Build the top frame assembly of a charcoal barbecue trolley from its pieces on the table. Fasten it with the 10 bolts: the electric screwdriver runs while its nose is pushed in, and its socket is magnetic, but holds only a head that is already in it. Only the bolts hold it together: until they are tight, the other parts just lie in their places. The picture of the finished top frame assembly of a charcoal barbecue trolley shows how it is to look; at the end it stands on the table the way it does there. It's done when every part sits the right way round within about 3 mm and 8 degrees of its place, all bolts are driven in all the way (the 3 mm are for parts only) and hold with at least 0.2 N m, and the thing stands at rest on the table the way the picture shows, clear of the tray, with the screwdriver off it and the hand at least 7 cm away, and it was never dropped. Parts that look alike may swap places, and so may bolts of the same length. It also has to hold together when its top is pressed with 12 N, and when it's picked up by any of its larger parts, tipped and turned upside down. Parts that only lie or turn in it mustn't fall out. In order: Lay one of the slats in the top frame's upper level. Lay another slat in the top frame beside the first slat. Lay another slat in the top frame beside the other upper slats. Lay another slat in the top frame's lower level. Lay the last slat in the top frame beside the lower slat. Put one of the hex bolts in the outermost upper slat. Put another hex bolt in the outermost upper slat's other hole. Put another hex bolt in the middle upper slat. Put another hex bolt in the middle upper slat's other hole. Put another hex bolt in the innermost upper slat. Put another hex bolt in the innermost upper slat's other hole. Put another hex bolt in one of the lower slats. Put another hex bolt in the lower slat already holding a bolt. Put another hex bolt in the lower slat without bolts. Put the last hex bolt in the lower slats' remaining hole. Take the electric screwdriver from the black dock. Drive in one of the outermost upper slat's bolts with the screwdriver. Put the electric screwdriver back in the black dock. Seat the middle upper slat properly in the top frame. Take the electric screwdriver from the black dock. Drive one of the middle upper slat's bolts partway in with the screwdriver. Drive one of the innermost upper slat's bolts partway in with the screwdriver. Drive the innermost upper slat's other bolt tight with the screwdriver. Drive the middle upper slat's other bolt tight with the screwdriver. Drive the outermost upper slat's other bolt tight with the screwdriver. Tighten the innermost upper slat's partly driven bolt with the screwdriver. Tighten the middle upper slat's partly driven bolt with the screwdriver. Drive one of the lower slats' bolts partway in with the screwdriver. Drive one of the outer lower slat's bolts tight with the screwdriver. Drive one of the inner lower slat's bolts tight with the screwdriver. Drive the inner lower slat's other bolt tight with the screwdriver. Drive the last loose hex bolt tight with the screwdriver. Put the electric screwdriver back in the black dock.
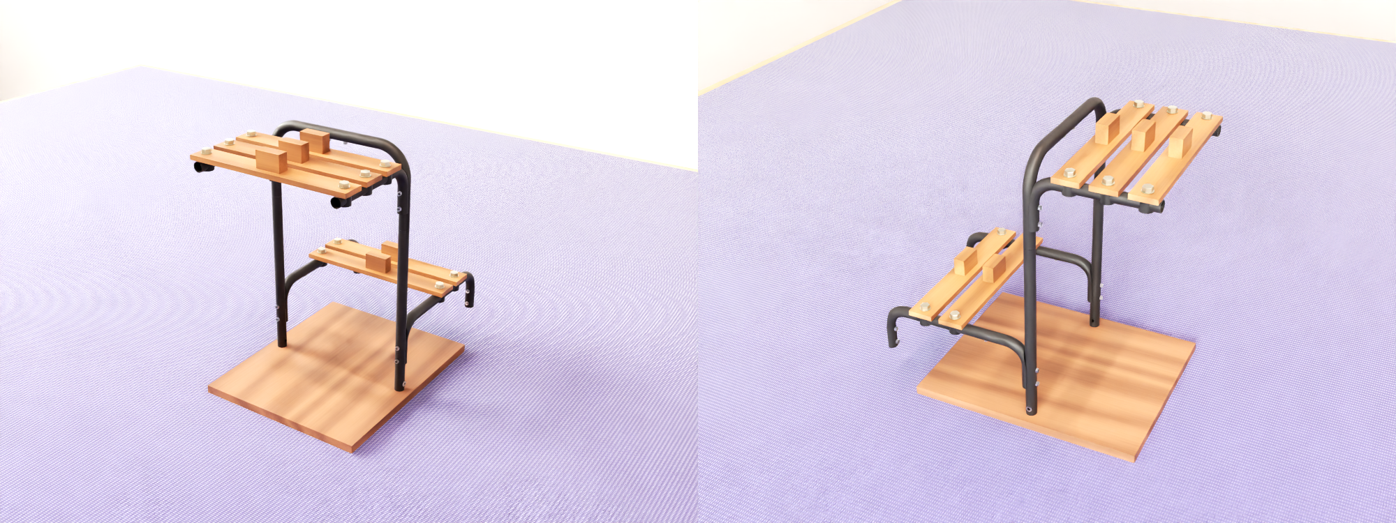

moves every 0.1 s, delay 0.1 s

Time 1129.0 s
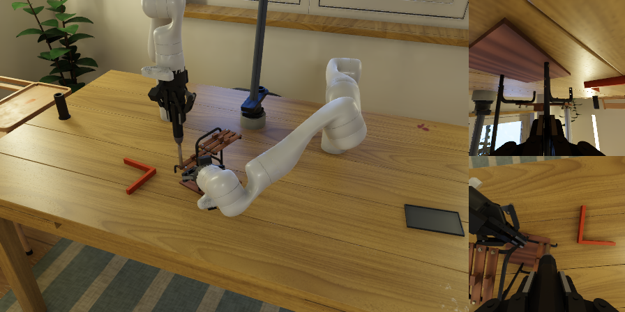C534 R461642511501600496413503549031e458535584 L472680496470541586405497468006e565619461

hold
hold
hold
hold
hold
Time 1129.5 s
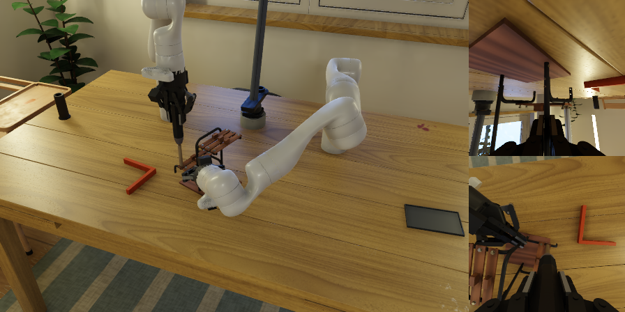C534 R461643511501600496413503549031e458535584 L472680496470541586405497468006e565619461

hold
R499504501
R499501501
R499499501
R499500501
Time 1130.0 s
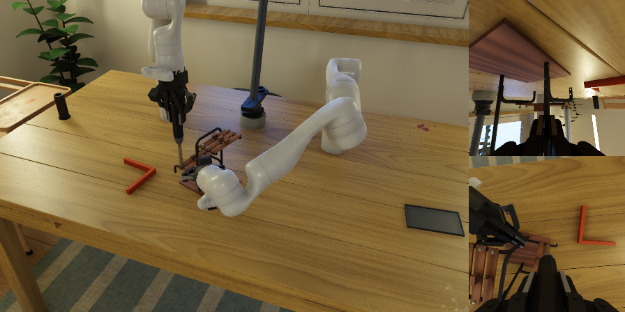C534 R461642511501600496413503549031e458535584 L472680496470541586405497468006e565619461

hold
hold
hold
hold
hold
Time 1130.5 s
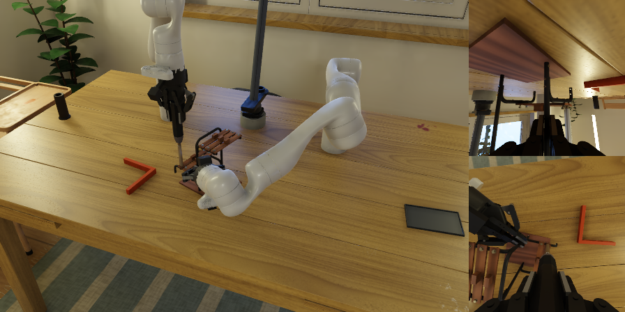C534 R461642511501600496413503549031e457535584 L472680496470541586405497468006e565619461

hold
hold
hold
hold
hold
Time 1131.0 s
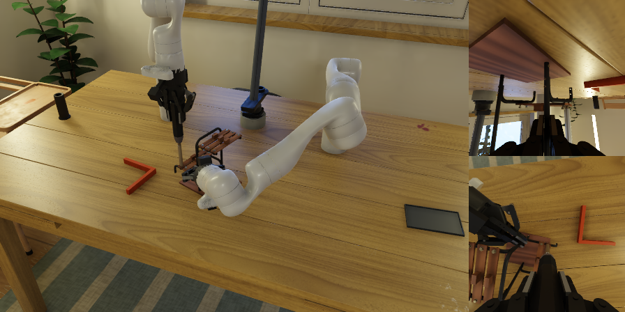C534 R461642511501600496413503549031e458535584 L472680496470541586405497468006e565619461

hold
hold
hold
hold
hold
